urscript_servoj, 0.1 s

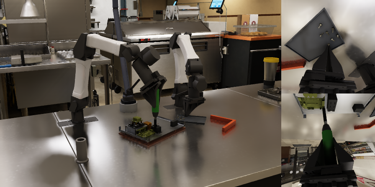R joints 37 11 90 40 90 0, 412 -36 913, 49 37 -79, -60 80 0, 30. L joints 10 -13 141 52 90 102, 249 225 775, 0 1 -100, -100 -4 0, 1. Camera 1538 -589 1307, -89 38 -26, 40 92 -2
servoj([0.6426, 0.1975, 1.5786, 0.6989, 1.5681, -0.0009]) # right
rq_move(152) # right
servoj([0.1718, -0.2336, 2.4618, 0.9118, 1.5771, 1.7800]) # left
rq_move(250) # left

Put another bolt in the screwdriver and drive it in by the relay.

servoj([0.6426, 0.1989, 1.5772, 0.6989, 1.5679, -0.0009]) # right
rq_move(186) # right
servoj([0.1718, -0.2355, 2.4537, 0.9270, 1.5771, 1.7800]) # left
rq_move(255) # left
